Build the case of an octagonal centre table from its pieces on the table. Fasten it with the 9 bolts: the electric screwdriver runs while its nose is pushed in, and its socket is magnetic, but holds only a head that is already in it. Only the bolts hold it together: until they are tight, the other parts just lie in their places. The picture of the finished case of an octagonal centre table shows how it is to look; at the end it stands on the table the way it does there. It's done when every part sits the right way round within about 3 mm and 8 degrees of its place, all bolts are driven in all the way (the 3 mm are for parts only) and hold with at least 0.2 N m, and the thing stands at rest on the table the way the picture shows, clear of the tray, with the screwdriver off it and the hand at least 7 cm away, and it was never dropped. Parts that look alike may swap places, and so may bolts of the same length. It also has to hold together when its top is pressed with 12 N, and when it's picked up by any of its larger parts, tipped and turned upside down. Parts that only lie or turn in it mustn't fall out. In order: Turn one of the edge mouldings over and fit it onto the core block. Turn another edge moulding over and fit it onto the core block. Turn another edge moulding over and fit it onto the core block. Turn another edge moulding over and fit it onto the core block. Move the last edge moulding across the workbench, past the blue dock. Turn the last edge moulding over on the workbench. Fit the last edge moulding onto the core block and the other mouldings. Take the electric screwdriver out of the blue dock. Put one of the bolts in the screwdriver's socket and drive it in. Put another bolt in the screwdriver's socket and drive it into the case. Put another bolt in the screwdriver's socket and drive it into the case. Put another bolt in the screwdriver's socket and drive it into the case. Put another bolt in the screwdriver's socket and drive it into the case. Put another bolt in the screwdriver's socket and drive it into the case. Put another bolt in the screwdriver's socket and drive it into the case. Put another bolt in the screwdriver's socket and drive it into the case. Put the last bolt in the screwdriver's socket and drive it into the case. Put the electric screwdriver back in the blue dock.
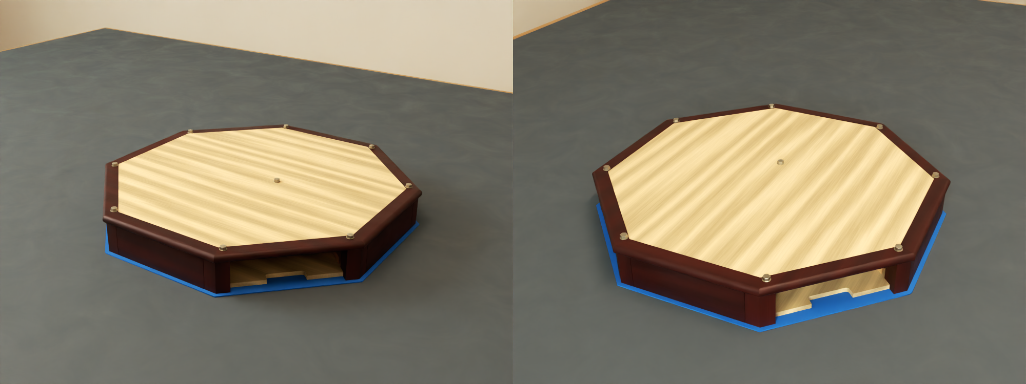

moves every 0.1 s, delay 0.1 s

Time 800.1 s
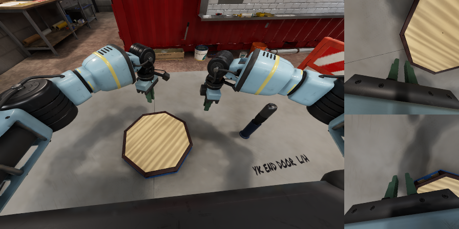C551 R540606340500600500485500401020e604550297 L476604355500600499448499415016e429550293 E495551

R473498460500520500500 L502519499500543500500
R472499460499520500500 L502522499500540500500
R472500461499520500500 L501522499500535500500
R472501461499521500500e487501506 L500523500500529499500
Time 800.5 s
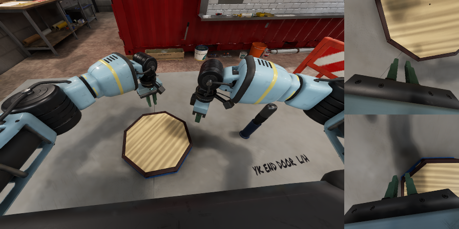C551 R528605322500600500456500410020e601551298 L477613354500600500409500460019e430554293 E495551

R473503461499521500500 L500522501500521499500
R473504460500520500500 L501519501500513500504
R472504459500520500500 L501516500500506500500
R472503459499520501500 L500512501500502500497
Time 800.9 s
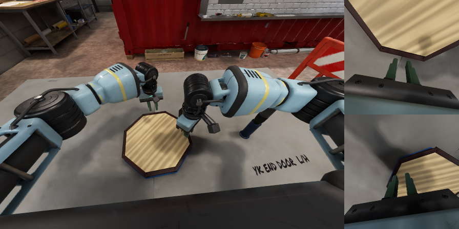C551 R516607304500600500430501428020e592553301 L477622355500600500402500481023e431558293 E495551

R471505460499520501500 L499510500
R472507461500520500500 L500507500
R473509461500520500500e465508506
R475511463500520500500 L501501500
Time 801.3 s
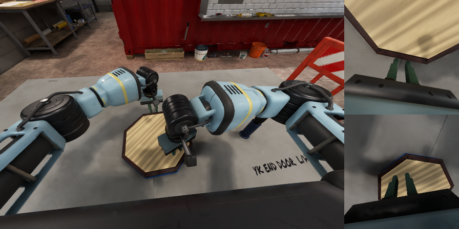C551 R503609287500600501412500453020e578557304 L477625355500600500402500482019e432560292 E495551

R477513465500519500500
R480516470499516500500
R484519476499513500500
R489519484500509500500
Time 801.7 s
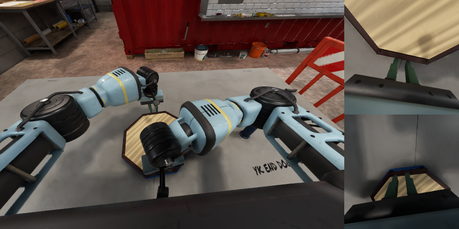C551 R494616273500600500403500476020e565564303 L477625355500600500402500481019e432560292 E495551

R494518490500506500500
R497516495
R499513499
R499510501
